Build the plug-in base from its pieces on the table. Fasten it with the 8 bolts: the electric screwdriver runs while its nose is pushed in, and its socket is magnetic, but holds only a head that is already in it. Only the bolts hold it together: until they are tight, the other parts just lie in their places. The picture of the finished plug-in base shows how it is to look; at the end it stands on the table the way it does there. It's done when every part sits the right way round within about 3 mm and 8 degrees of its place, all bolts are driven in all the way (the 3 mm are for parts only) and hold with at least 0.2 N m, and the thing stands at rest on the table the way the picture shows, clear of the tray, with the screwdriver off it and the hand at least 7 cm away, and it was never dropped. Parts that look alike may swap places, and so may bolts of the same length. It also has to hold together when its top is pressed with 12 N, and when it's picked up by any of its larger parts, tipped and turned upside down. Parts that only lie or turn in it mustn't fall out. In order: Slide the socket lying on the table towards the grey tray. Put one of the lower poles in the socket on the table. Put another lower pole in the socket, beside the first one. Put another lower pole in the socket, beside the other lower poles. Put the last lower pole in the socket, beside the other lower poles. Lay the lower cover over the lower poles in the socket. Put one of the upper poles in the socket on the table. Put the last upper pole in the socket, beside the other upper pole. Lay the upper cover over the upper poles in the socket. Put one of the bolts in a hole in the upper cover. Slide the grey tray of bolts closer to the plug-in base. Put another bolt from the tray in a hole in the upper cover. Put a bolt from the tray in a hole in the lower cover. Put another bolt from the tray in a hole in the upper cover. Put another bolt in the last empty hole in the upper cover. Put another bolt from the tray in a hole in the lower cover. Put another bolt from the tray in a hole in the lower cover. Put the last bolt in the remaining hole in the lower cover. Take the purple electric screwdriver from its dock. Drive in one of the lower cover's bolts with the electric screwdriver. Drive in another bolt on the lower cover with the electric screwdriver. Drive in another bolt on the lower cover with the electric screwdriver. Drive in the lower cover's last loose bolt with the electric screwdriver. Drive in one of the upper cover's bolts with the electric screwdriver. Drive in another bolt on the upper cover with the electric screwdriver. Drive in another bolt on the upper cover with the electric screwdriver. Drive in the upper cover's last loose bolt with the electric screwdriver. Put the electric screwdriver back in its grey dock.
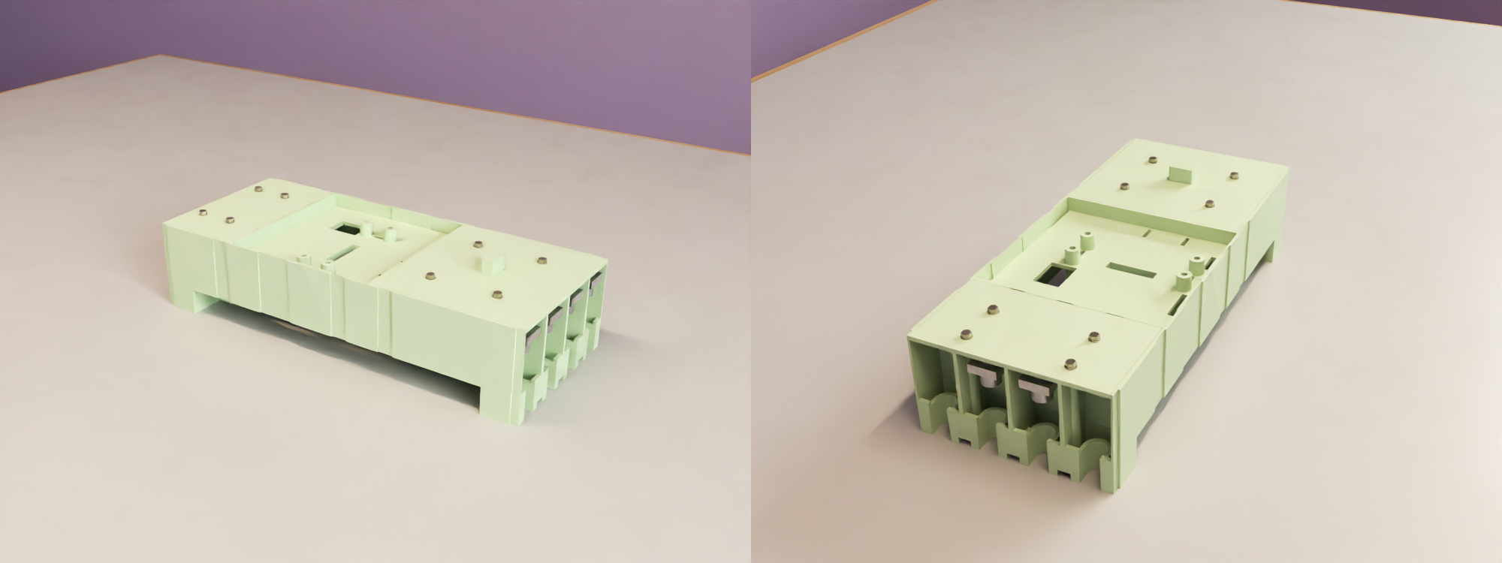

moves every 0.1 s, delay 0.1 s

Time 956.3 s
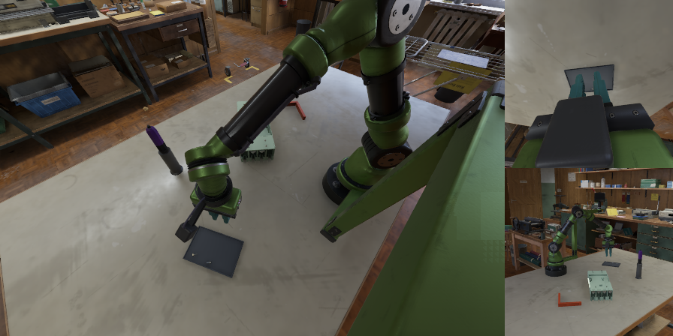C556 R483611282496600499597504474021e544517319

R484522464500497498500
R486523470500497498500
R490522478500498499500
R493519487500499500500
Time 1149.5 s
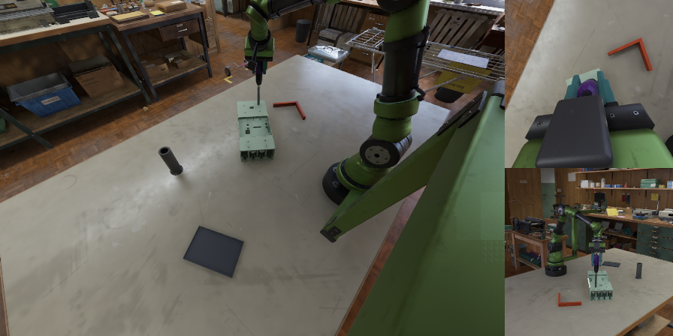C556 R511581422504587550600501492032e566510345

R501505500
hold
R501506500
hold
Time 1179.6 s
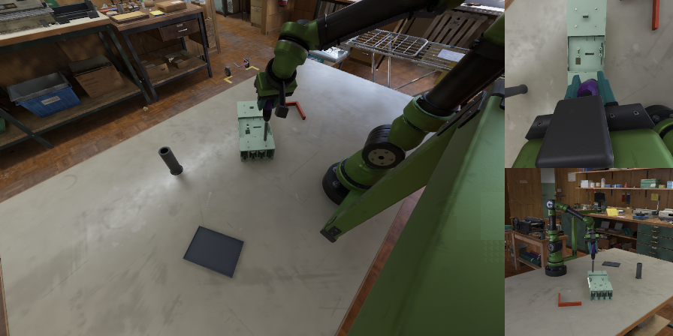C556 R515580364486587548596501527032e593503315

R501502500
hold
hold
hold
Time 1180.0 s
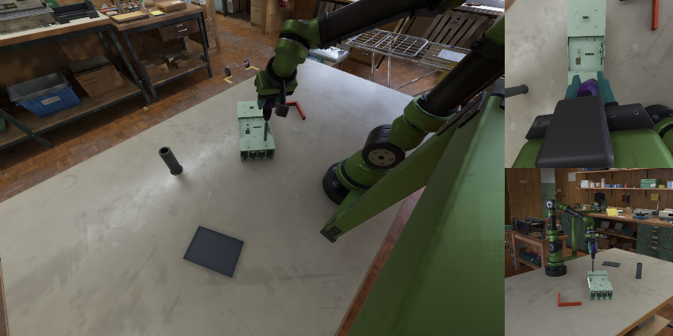C556 R515580364485587548596502527032e593503315

hold
hold
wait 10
R499503502499500497500
R495505504497500494500
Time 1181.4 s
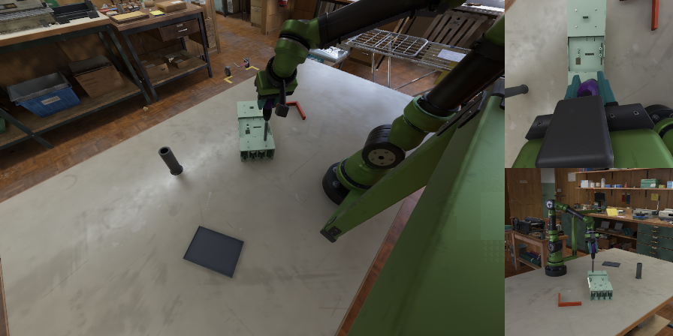C556 R515580364485587548596502527032e593503315

R494506505496500493500
R493505505496500492500
R495505500499500493500
R497505494505500496500
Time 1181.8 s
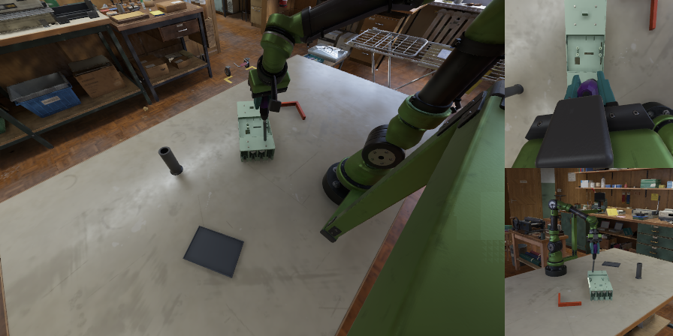C556 R512580366494590543596494527032e586503320

R500503490508500498500
R502502491508500500500
R505502492507500503500
R507503493506499505500
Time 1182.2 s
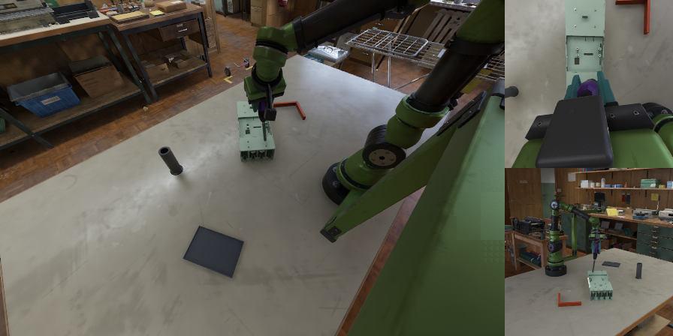C556 R511580362496585552596489526032e585503320

R507503497502500505500
R506502503496500504500
R506503508493500504500
R506504509492501504500
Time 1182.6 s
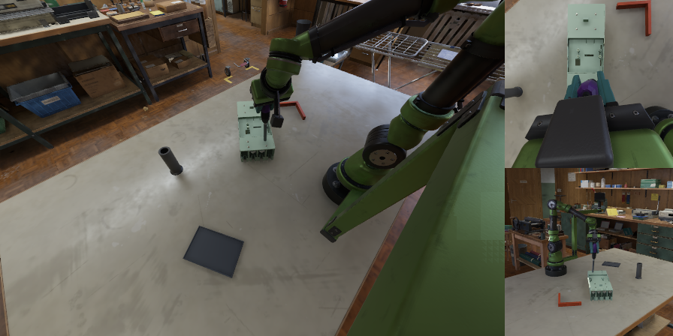C556 R513580361489583554596495527032e590503316

R504503506494501503500
R502503502
hold
hold
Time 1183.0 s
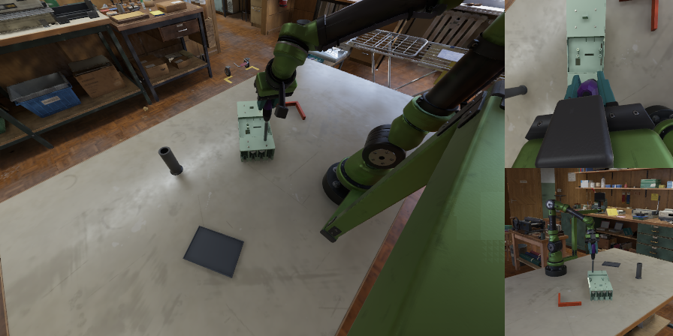C556 R515580364486586548596501527032e592503315

hold
hold
hold
hold
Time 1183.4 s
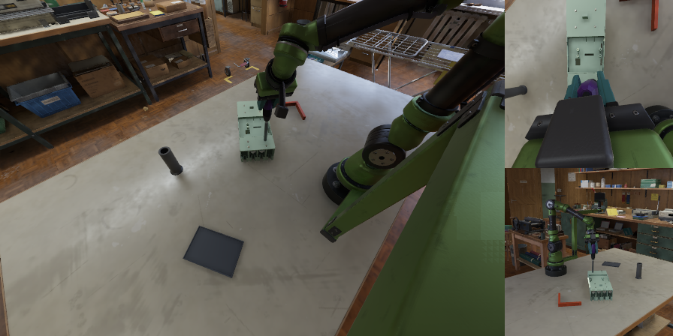C556 R515580364486586548596501526032e592503315

hold
hold
R501503499
R502505497
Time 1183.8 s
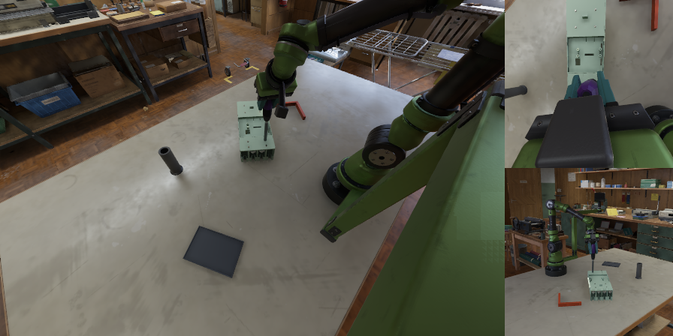C556 R515580364486586548596501526032e592503315

R502506497
hold
hold
R501505498
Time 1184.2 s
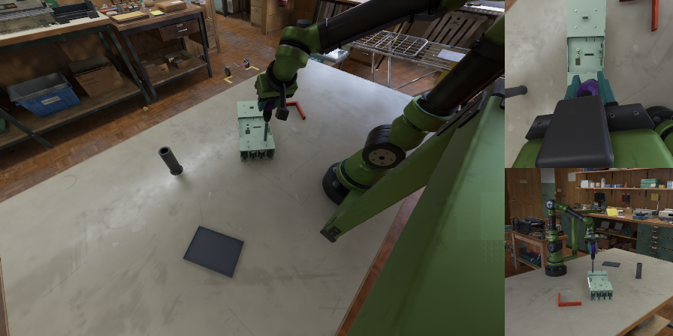C556 R515581364485586549596501527032e593503315

hold
R501505499
R501505499
hold
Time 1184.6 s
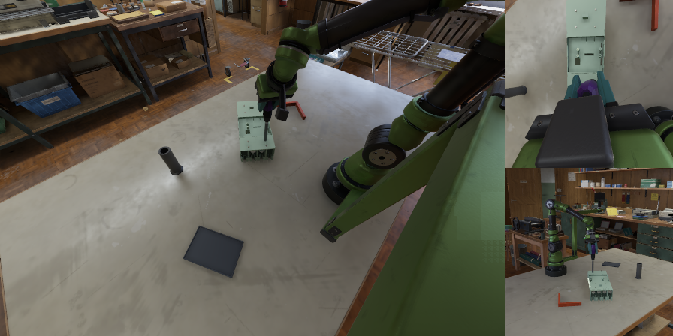C556 R515581364485586549596501527032e593503315

hold
R501505499
hold
R501505499
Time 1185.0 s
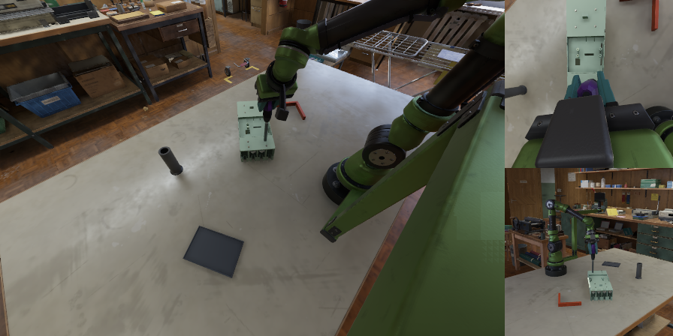C556 R515581364485586549596501527032e593503315

hold
hold
hold
R501505499
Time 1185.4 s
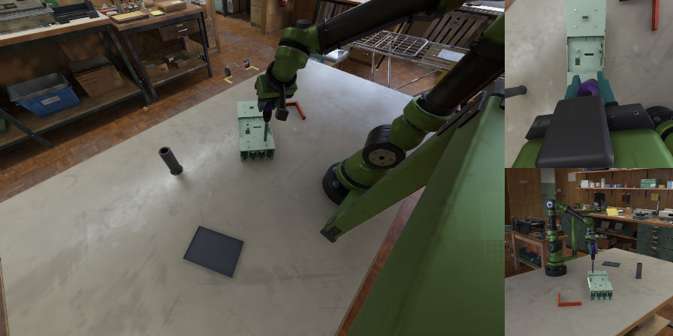C556 R515581364485586549596501527032e593503315

hold
R501505498
hold
R501505499
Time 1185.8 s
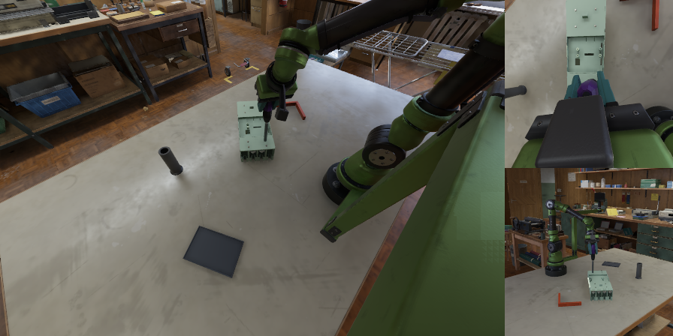C556 R515581364485586549596501527032e593503315

hold
R501506499
hold
hold
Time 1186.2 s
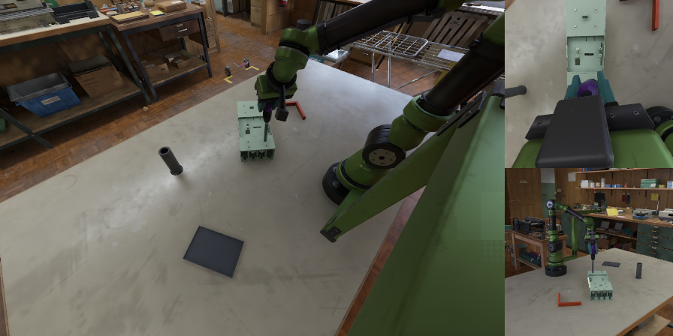C556 R515582364485586549596501527032e592503315

hold
R502505499
hold
hold
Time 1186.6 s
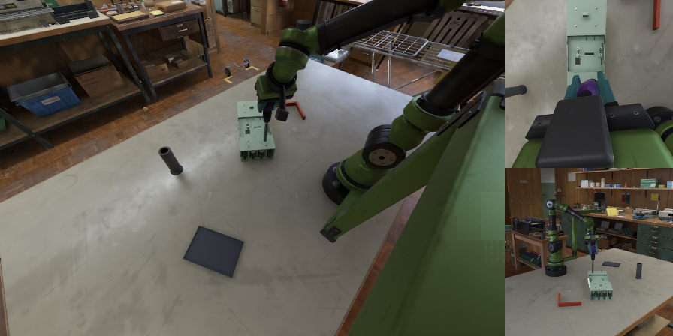C556 R515582364485586549596502527032e593503315

hold
hold
hold
hold
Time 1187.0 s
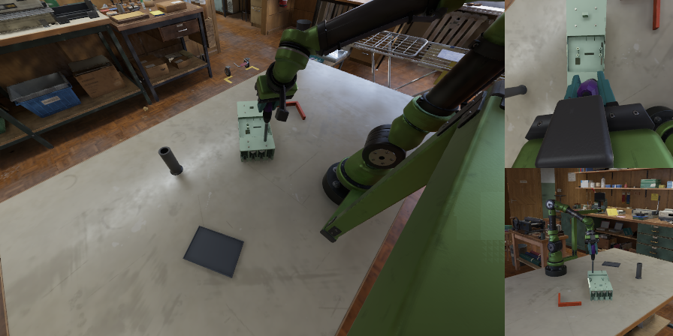C556 R515582364485586549596502527032e593503315

hold
hold
hold
hold
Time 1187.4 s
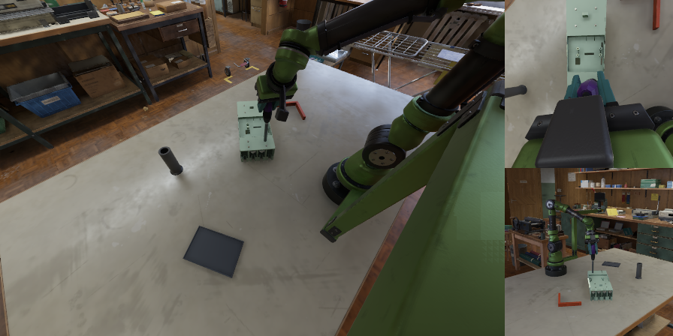C556 R515582364485586549596502527032e593503315

hold
hold
hold
hold
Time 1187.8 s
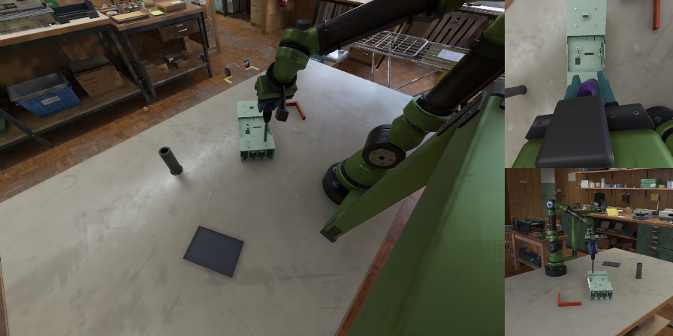C556 R515582364485586549596502527032e593503315

hold
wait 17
R502504499
R502503499
R501501499
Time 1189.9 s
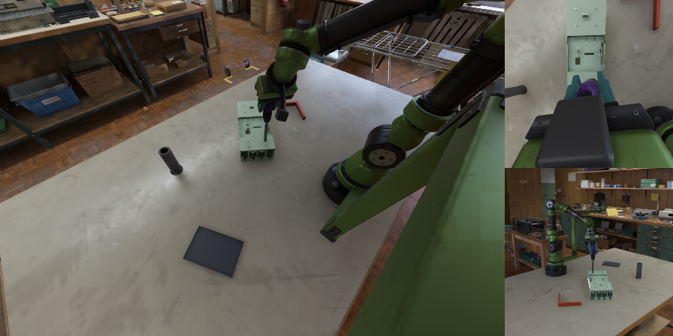C556 R515582364485586549596502527032e593503315

R501499499
R502498499
R502496499
R501493499
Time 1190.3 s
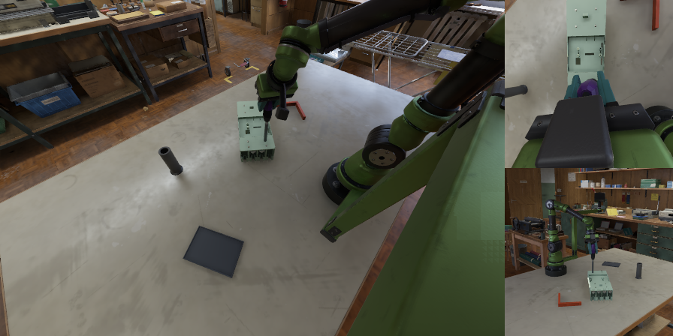C556 R515581363485586549596502527032e593503315

R499490498
R499490496
R500490492
R501490488
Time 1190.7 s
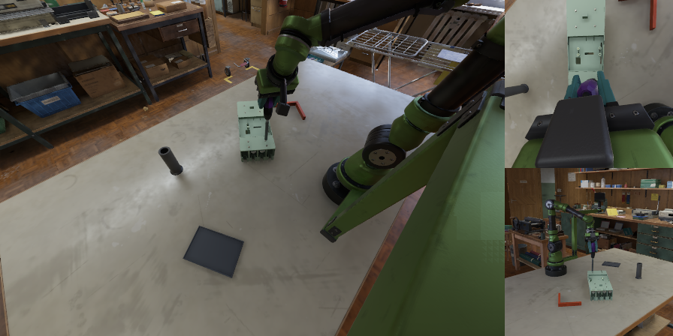C556 R515578363486587548596501526032e594503314

R502492487
R501494489
R500497493
R500498497
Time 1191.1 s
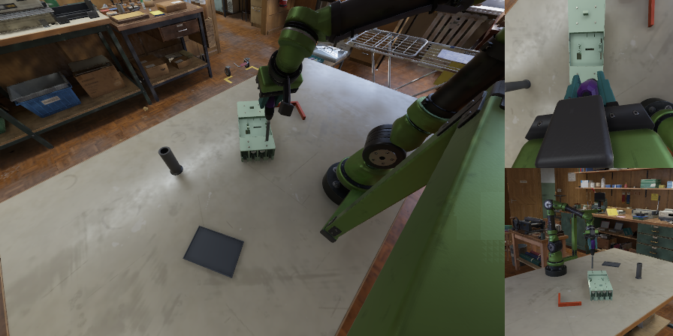C556 R516574358486587548596501526032e597503313

hold
hold
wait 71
R500500500
R500502499
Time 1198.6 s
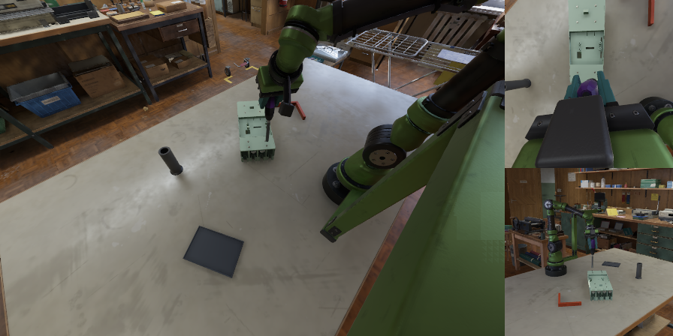C556 R516574357486587548596501526032e597503312

R499504498
R499505499
R500505500
R500505500
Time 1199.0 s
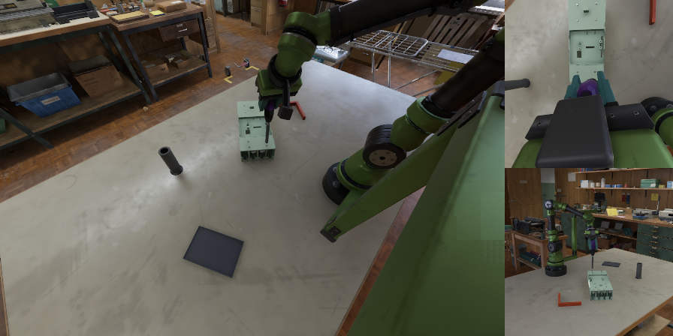C556 R516576356486587548596501526032e596503313

R500505500
R500505500
R500505500
R501504500
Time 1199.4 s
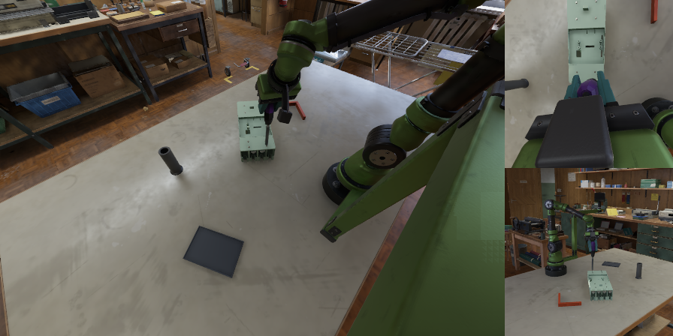C556 R516578357486587548596501526032e596503313

R501503500
R500503500
R500503500
R501503500
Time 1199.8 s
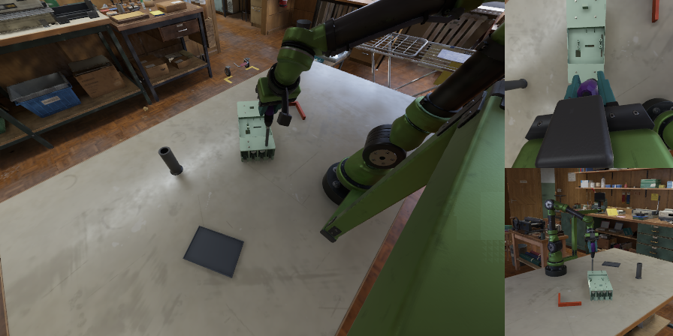C556 R516580357486587548596501527032e595503313

R501504500
R501505500
R501505501
R501505501
